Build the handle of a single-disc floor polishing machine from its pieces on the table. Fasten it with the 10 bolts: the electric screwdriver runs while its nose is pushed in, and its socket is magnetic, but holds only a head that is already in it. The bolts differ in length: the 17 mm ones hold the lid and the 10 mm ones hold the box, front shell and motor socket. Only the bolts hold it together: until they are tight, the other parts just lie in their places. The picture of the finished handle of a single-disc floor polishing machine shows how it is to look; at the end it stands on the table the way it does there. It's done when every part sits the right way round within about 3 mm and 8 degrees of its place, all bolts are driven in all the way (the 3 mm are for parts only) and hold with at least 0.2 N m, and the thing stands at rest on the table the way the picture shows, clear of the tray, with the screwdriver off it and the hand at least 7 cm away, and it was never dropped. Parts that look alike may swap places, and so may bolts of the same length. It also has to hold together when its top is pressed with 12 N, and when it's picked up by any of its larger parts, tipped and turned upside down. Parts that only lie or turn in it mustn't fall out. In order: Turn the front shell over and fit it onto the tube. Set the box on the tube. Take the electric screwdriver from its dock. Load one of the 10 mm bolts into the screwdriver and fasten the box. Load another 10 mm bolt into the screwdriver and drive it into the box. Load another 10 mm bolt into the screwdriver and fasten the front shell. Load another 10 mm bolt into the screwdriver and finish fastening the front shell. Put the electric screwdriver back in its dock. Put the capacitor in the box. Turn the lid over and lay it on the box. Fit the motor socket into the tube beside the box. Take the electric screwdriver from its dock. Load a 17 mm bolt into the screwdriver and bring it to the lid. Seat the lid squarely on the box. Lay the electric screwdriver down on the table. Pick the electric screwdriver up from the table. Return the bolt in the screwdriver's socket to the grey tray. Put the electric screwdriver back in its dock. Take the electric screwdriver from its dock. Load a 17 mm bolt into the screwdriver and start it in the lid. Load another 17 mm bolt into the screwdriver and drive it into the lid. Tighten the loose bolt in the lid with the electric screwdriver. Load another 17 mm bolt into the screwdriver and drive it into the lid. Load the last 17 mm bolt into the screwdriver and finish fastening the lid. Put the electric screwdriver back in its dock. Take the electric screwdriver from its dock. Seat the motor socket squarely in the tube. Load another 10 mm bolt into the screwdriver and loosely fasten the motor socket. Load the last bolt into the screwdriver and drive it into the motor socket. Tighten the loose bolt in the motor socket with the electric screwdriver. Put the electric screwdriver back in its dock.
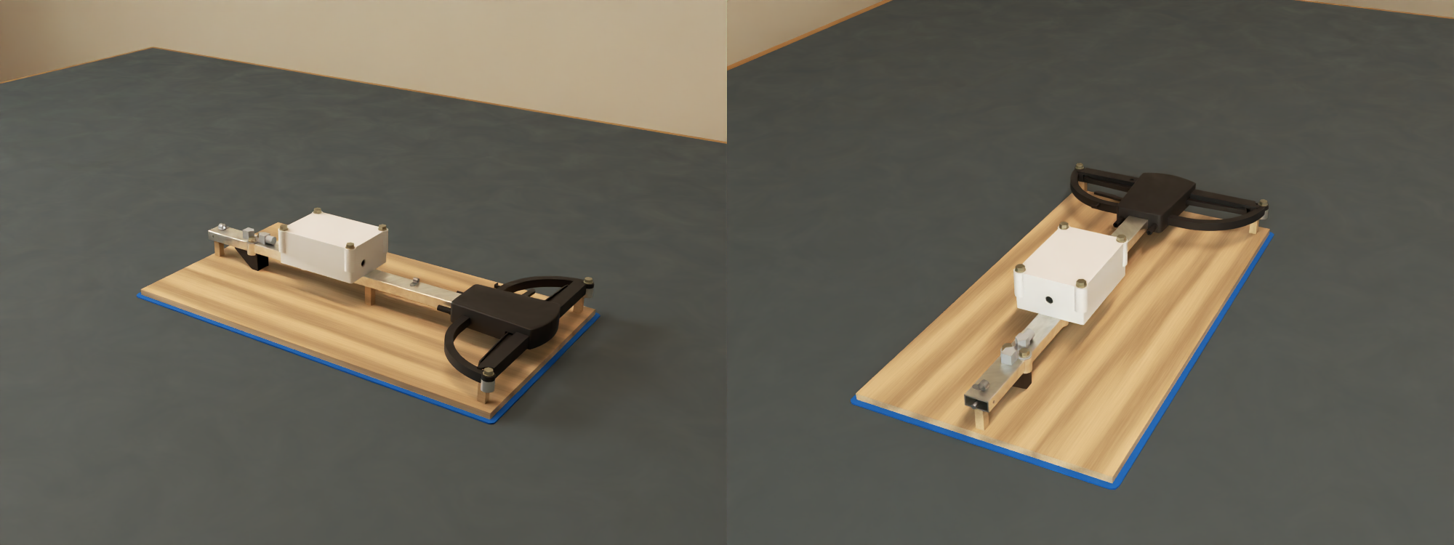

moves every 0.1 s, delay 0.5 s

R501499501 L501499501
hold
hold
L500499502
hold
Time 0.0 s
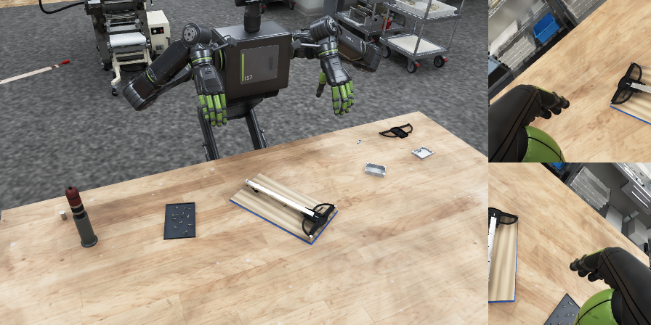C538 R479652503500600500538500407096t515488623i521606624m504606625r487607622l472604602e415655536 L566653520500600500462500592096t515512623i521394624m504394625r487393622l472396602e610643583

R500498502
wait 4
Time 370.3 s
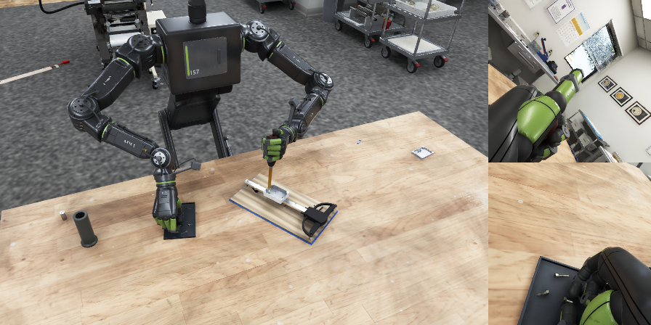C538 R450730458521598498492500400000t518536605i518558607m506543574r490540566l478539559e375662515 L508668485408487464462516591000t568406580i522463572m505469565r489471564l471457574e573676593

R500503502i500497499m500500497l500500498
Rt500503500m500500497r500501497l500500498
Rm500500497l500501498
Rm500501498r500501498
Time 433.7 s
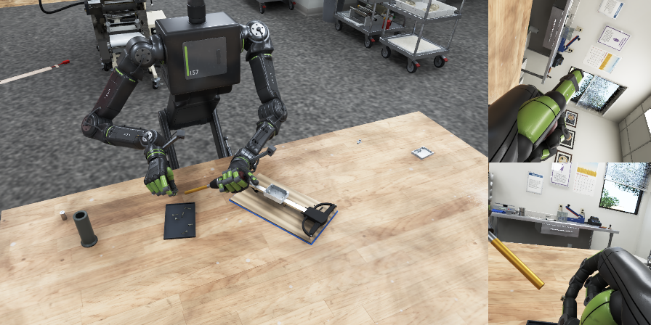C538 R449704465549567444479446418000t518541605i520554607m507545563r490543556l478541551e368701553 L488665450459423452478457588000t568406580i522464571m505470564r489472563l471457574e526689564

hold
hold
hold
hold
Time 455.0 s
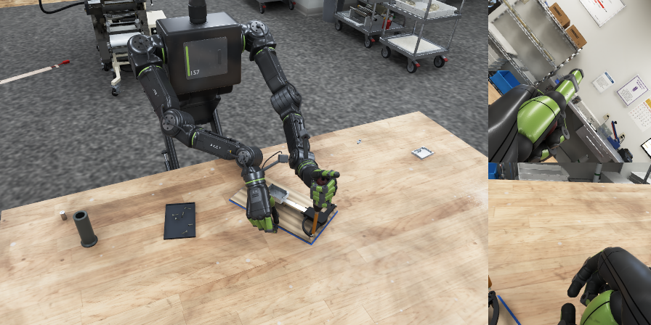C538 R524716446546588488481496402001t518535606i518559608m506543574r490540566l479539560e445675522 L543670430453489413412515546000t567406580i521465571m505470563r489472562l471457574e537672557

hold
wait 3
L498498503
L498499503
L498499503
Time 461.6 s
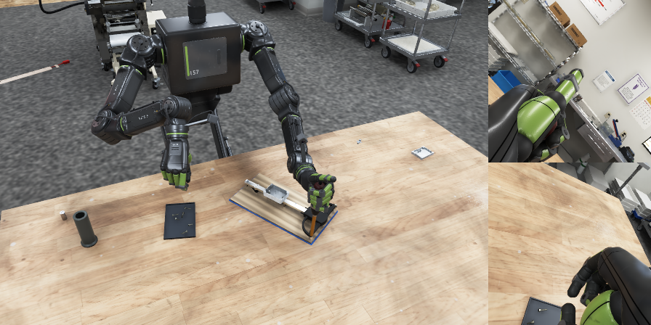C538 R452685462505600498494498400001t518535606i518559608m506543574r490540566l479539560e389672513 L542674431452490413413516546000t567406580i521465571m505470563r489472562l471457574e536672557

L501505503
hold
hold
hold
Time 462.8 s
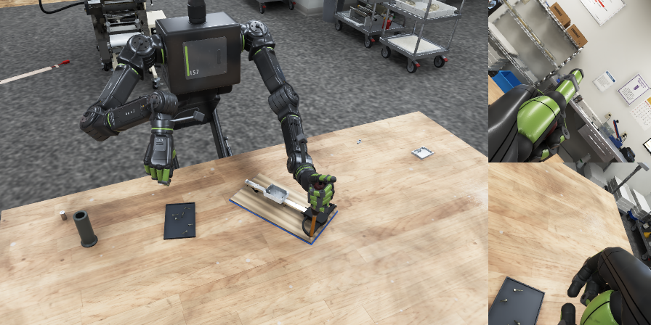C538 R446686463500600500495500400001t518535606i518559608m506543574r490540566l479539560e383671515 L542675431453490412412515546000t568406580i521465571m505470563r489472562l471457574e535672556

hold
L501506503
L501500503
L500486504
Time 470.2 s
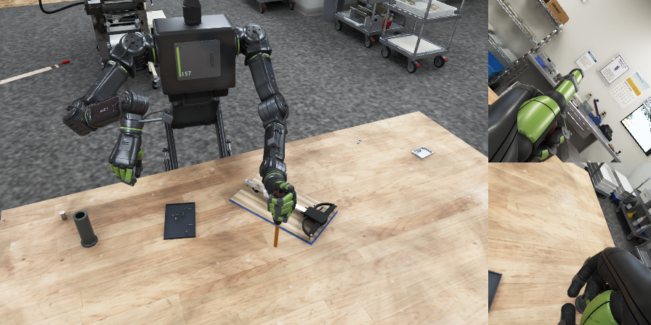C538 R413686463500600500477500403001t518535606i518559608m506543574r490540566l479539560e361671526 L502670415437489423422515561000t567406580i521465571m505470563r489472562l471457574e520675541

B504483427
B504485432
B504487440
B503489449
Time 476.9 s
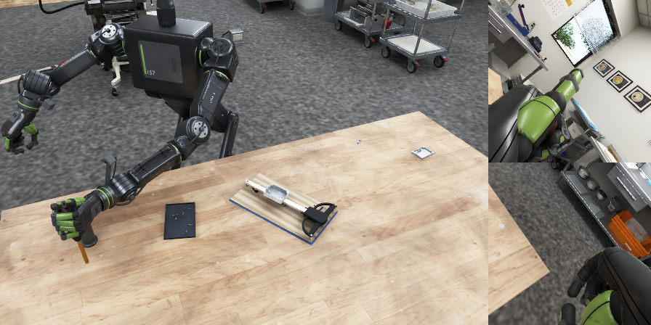C538 R328686497500600500431500427001t518535606i518559608m506543574r490540566l479539560e314671577 L381669410407489465463515592000t567406580i521465571m505470563r489472562l471457574e460675510

L492475531500509499500e485521522
L492475536499510499500
L491474539500511500500r500498495e506512507
L488475540500513500500i500500496e514508500
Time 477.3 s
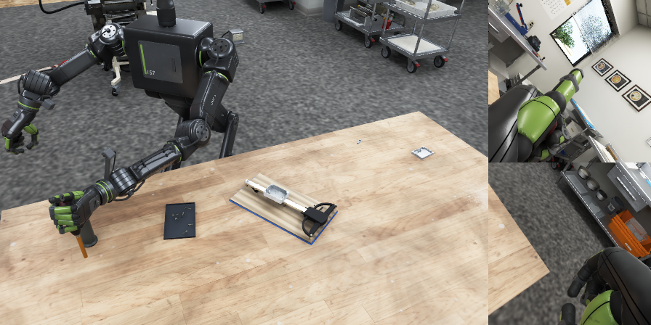C538 R328686497500600500431500427001t518535606i518559608m506543574r490540566l479539560e314671577 L379661414406489468467515593000t567406580i521465570m505470563r489472562l471457574e458680514

L487477539500512500500e518503494
L489483533500511500500
L491489526500509500500
L495496516
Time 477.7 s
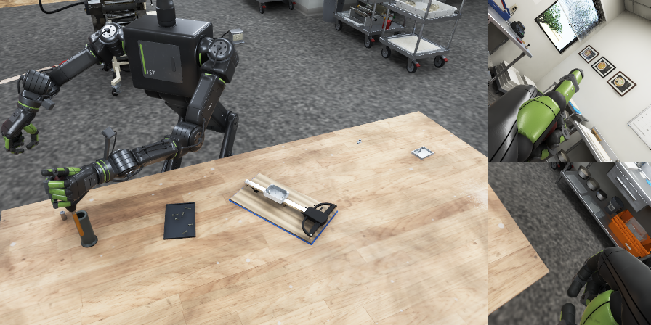C538 R328686497500600500431500427001t518535606i518559608m506543574r490540566l479539560e314671577 L375653428402490481480515597000t567406580i521465570m505470563r489472561l471457574e454688522

L498499508499503499500
hold
hold
L502499501500500500500
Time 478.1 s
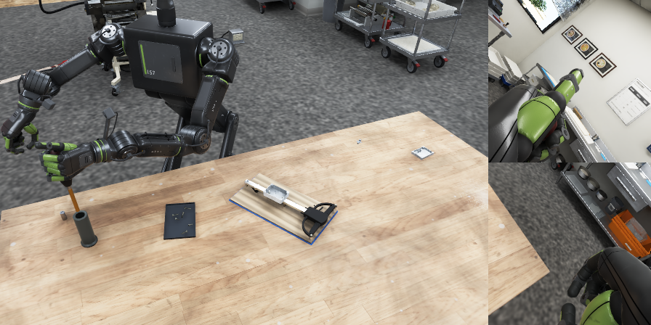C538 R328686497500600500431500427001t518535606i518559608m506543574r490540566l479539560e315671577 L370646442401489496494515599000t567406580i521465570m505470562r489472561l471457574e460690521

hold
hold
hold
L501498501
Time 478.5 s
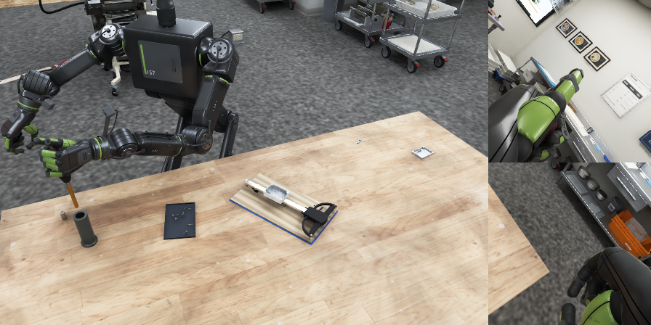C538 R328686497500600500431500427001t518535606i518559608m506543574r490540566l479539560e315671577 L369646444401490498497515599000t567406580i521465570m505470562r489472561l471457574e461690520

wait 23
L502501501
L502505500
L503510499
L503512498500499500500
L503512499
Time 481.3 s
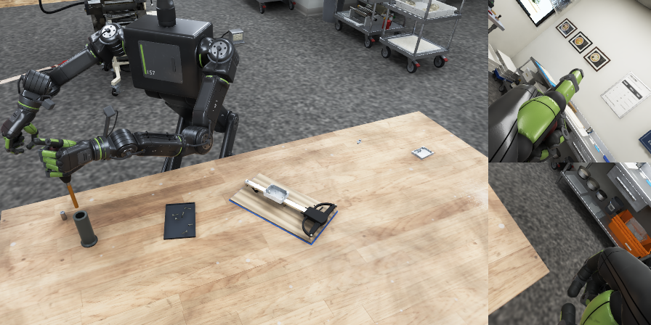C538 R328686497500600500431500427001t518535606i518559608m506543574r490540566l479539560e315671577 L369646444401490498497515599000t567406580i521465570m505470562r489472561l471457574e461690520

L502510501
L502507502
L501505501
L501502501
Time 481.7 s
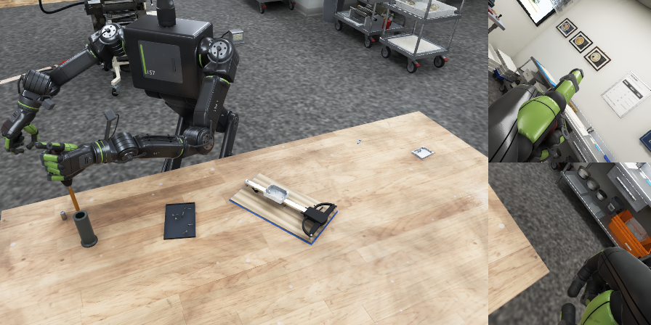C538 R328686497500600500431500427001t518535606i518559608m506543574r490540566l479539560e315671577 L370650443401489498496515599000t567406580i521465570m505470562r489472561l471457574e462691521

hold
hold
hold
hold
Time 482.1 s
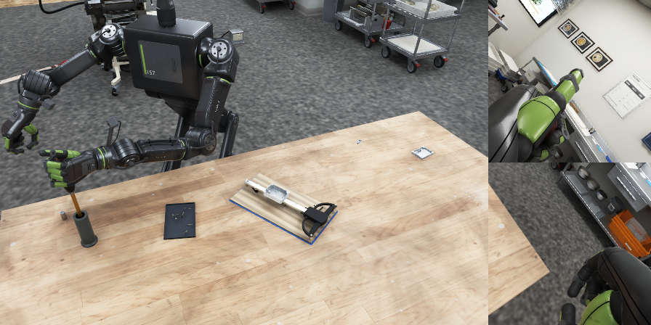C538 R328686497500600500431500427001t518535606i518559608m506543574r490540566l479539560e315671577 L370655443401489497496515599000t567406580i521465570m505470562r489472561l471457574e464692521

hold
L501501501
L501505501
L502513501
L502521501
L501528501
L501531500
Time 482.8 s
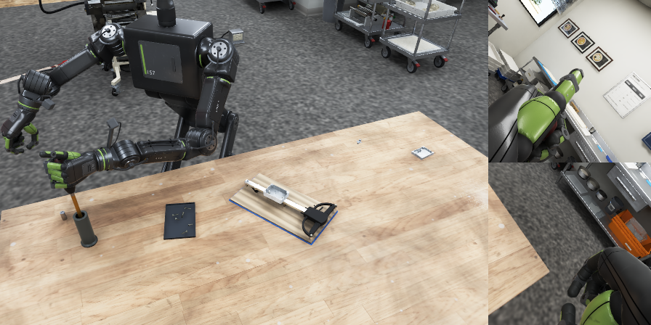C538 R328686497500600500431500427001t518535606i518559608m506543574r490540566l479539560e315671577 L370655444401489497496515599000t567406580i521465570m505470562r489472561l471457574e464692521

L502529499
L502526499
L502520500
L501514501500500499500
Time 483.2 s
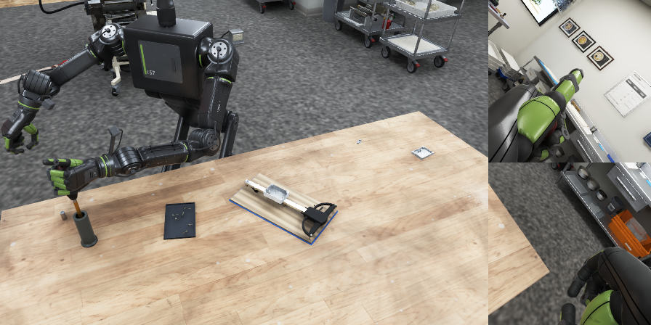C538 R328686497500600500431500427001t518535606i518559608m506543574r490540566l479539560e315671577 L370664444401489497496515599000t567406580i521465570m505470562r489472561l471457574e469692520

L501508502
L501504502
hold
L501499501
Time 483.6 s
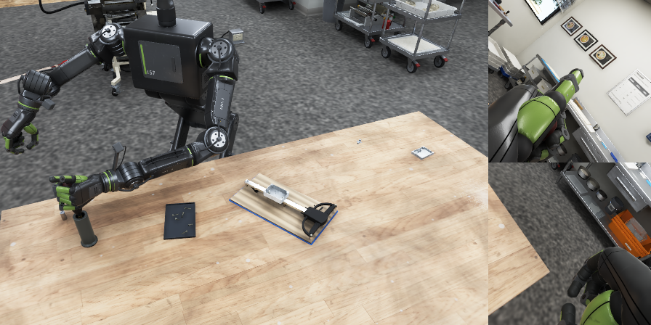C538 R328686497500600500431500427001t518535606i518559608m506543574r490540566l479539560e315671577 L370676443401489497496515599000t567406580i521465570m505470562r489473561l471457574e475688515

hold
hold
hold
L501498501500500500500t499500500i500499497m500498497r500498497
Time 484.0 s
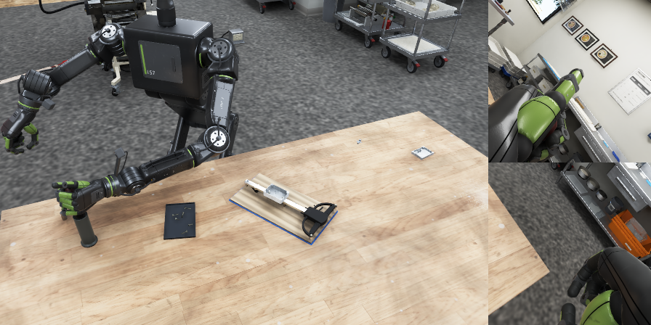C538 R328686497500600500431500427001t518535606i518559608m506543574r490540566l479539560e315671577 L370680443401490497496515599000t567406580i521465570m505470562r489472561l471457574e475688515

Li500496501m500494506r500494505l500498499
Lt499500500i501488509m500481520r500485515l500496500
Lt498499500i501482512m500475523r499476522l500497499
Lt498499500i501485508m500477517r499478515l500497499
Li500489503m500486507r499484506l500498498
Li501479514m500481518r499482516l498491505
Lm500486516r500489513l499489507
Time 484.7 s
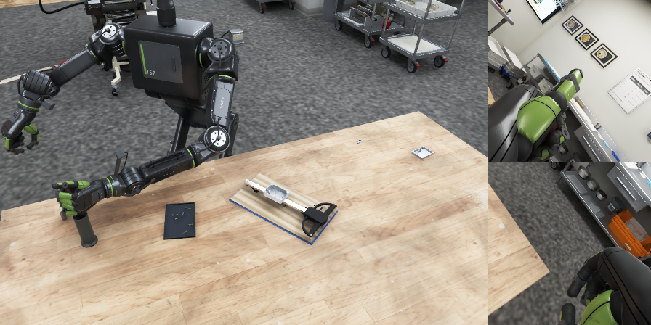C538 R328686497500600500431500427001t518535606i518559608m506543574r490540566l479539560e315671577 L370680443401489497496515599000t567405580i521463573m505469566r489471565l471456574e475688515

Li500485512r499492510l502487509
Li500498504m500497503r500497503l501495505
Li500491507m500486508r499486509l499490508
hold
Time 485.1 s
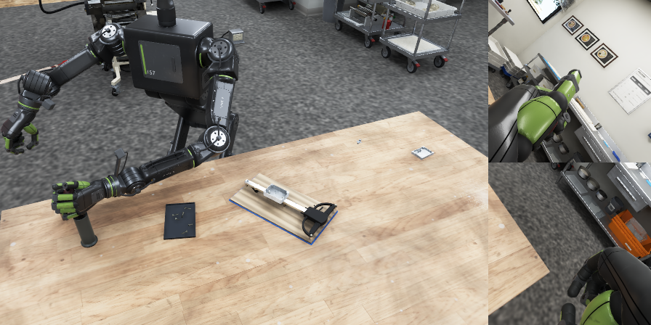C538 R328686497500600500431500427001t518535606i518559608m506543574r490540566l479539560e315671577 L370680443401490497496515599000t565405580i522444585m505442589r488445584l470451576e475687515

Ll498494504
hold
hold
hold
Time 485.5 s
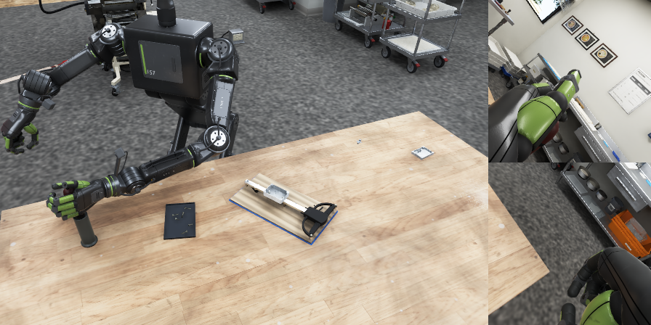C538 R328686497500600500431500427001t518535606i518559608m506543574r490540566l479539560e315671577 L370679443401490497496515599000t565405580i522428600m505429604r488434598l470439585e475687515

hold
hold
hold
hold
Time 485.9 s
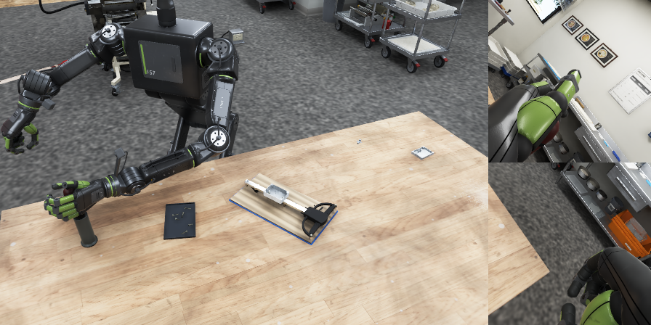C538 R328686497500600500431500427001t518535606i518559608m506543574r490540566l479539560e315671577 L370679443401490497496515599000t565405580i523420605m505416611r487422605l468431591e475687515

Li501493505m500497502r500499501
Lt502503502i504471509m500480508r499490506l500497502
Lt504505504i508449499m500453505r496467509l496484508
Lt504507506i510449485m501444494r493447499l490463505
Li507468482m501454481r492447484l486458496
Lm501476483r494466479l488466485
Lt500501501i501495494m500489489
Lm500495494r499495494l497492491
hold
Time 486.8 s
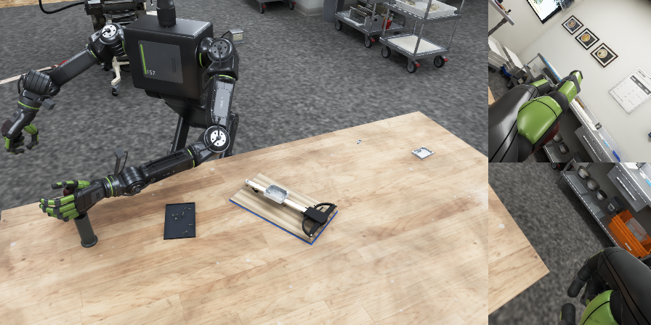C538 R328686497500600500431500427001t518535606i518559608m506543574r490540566l479539560e315671577 L370679443401490497496515599015t567408583i529377611m505380620r484398615l466420598e475687515

hold
hold
hold
hold
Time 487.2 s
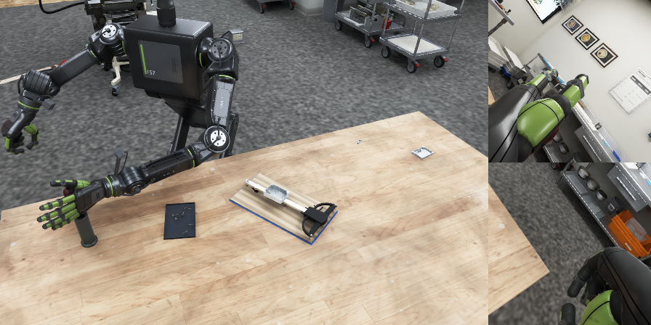C538 R328686497500600500431500427001t518535606i518559608m506543574r490540566l479539560e315671577 L370679443401490497496515599048t569412586i534355594m506344599r477352594l451378584e475687515

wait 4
L502499501i499508510m500506508r501506507l501504505
L506499499i498514515m500513514r502512513l502509510
L511498497
L518498492i500505505m500509508l501503503
L525499489i500501501r500505504l501504503
L531499488499500498500i500501501r500501501l500501500
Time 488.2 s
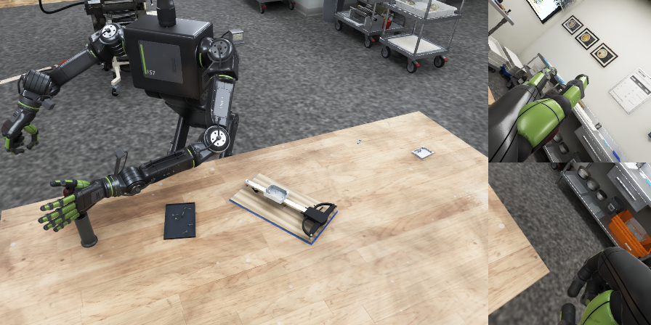C538 R328686497500600500431500427001t518535606i518559608m506543574r490540566l479539560e315671577 L370679443401490497496515599047t569412586i534356595m506344599r477353595l451377583e475687515

L535498491499500494500t498499500i500503502m500503502r500503503l500502502
L541499497499500486500t500501500i500501500m500501501r500501501l500501501
L545499504498501478500t501501500
L547498511497501470500e548494508
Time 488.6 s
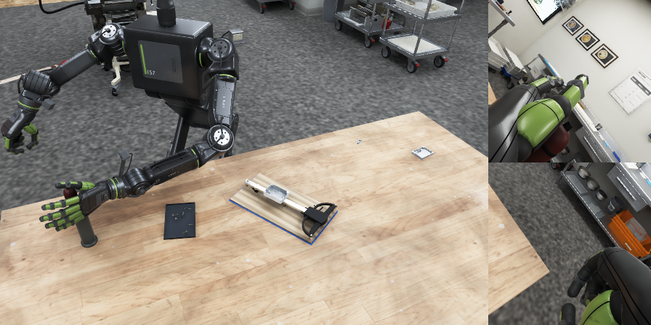C538 R328686497500600500431500427001t518535606i518559608m506543574r490540566l479539560e315671577 L378680439401490497496515599035t569412586i532367607m506358613r479365607l453386593e481685512

L547498515496502465500i500499500e546484506
L548499516496502463500
L546500517496503463500
L547501516497503463500
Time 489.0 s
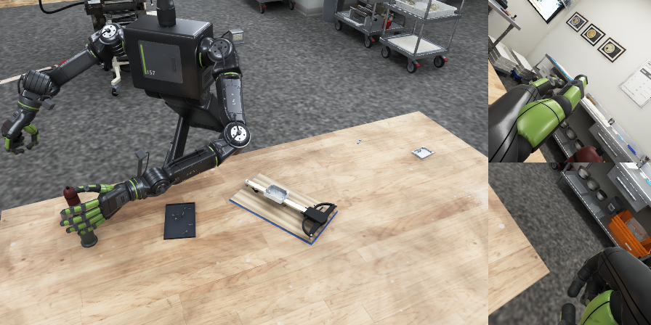C538 R328686497500600500431500427001t518535606i518559608m506543574r490540566l479539560e315671577 L393680438400509497499517599034t568412586i532369608m506359614r479367609l453387594e498682513

L547501515498504463500
L546501515499505463500
L544500516499505463500
L542500516499505464500
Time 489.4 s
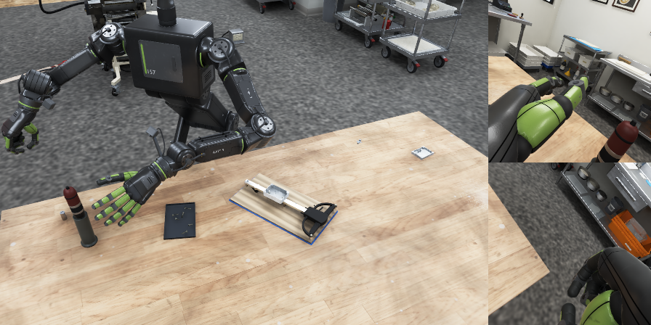C538 R329686497500600500431500427001t518535606i518559608m506543574r490540566l479539560e315671577 L417683445423563497513519597035t569413586i532368608m506359614r479367608l453388594e517673515

L539502514500504466500
L531502511501503474500e501483497
L520501508501503483500
L509500504500502491500
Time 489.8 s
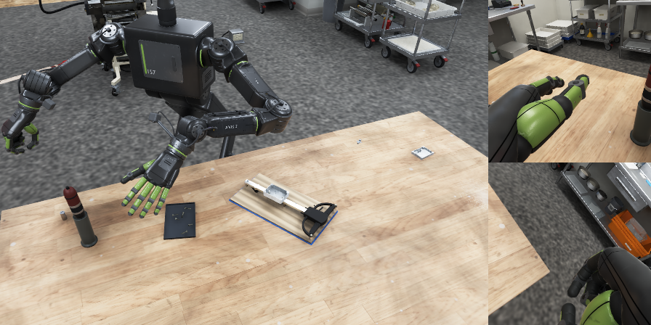C538 R329686497500600500431500427001t518535606i518559608m506543574r490540566l479539560e315671577 L438685451466594499526511596035t569413586i532368608m506359614r479367608l453388594e526659514

L503500502
hold
hold
hold
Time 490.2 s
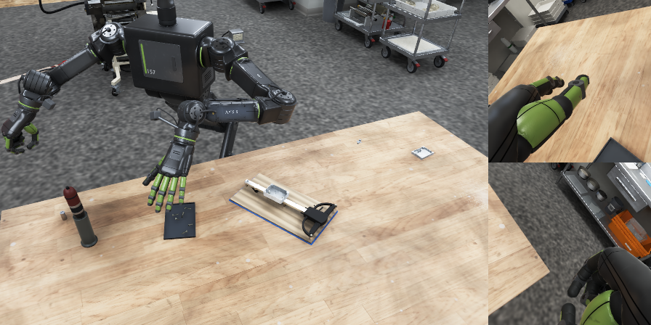C538 R329686497500600500431500427001t518535606i518559608m506543574r490540566l479539560e315670577 L451686455498600500532500595035t569413586i532368608m506359614r479367608l453388594e527652514

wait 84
Rt500497503i499503504
Rt500487513i497515514
Rt500472518i496532517
Rt499462513i497537509
Rt499470505i500529500
Rt498481499
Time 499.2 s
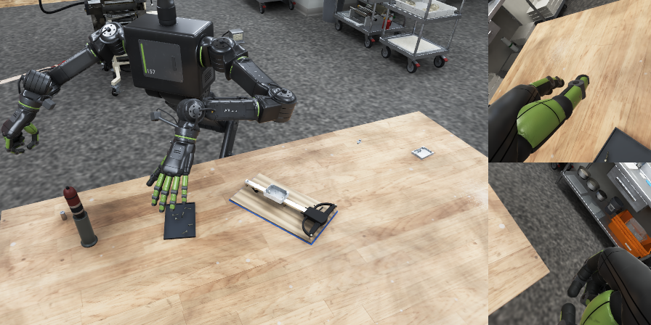C538 R329686497500600500431500427001t518535606i518559608m506543574r490540566l479539560e315670577 L452686455500600500532500595035t569413586i532368608m506359614r479367608l453388594e527651514

Rt498491498
Ri501501500
hold
hold
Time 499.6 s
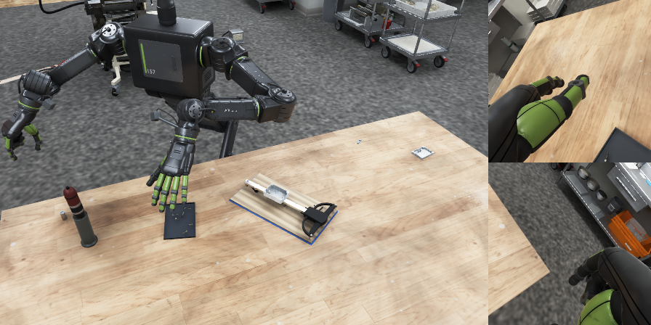C538 R329686497500600500431500427061t517496625i514600625m506543574r490540566l479539560e315670577 L452686455500600500532500595035t569413586i532368608m506359614r479367608l453388594e527651514

hold
hold
hold
hold
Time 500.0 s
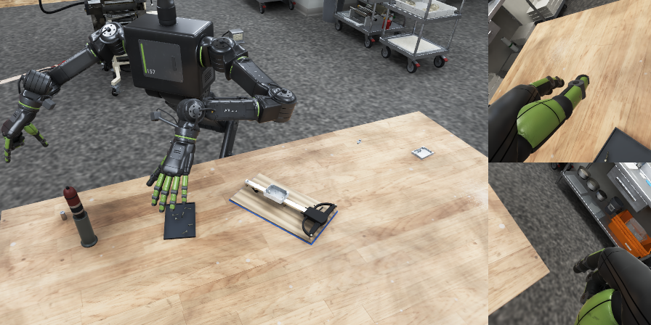C538 R329686497500600500431500427072t515487623i515606624m506543574r490540566l479539560e315670577 L452686455500600500532500595035t569413586i532368608m506359614r479367608l453388594e527651514

hold
Rt500503501i500496501
R502502499498500498500t500506502i500495502
R505506496495501496500i500495501
R511513490491501492500t500514501i500485501
R517520483486502487500
R522527478482503484500t500509499i500489499
R524531476480503482500t500508499i500490499
R525533475480502481500t500511500i500488500
R525533474480502481500t500512500i500487500
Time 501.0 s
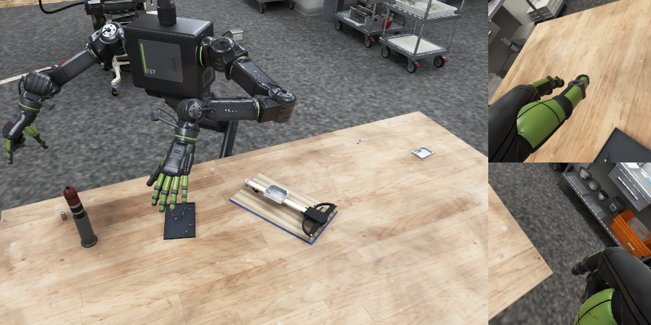C538 R330688495504600495431500428063t515493625i515599625m506543574r490540566l479539560e315674579 L452686455500600500532500595035t569413586i532368608m506359614r479367608l453388594e527651514

R523531477482503483500t500511500i500488500
R519529482485503486500t500509500i500496500
R512521488490502491500t500508500i500496500
R505513495494501495500t501506499i501491499m500500499r500500499l500500499
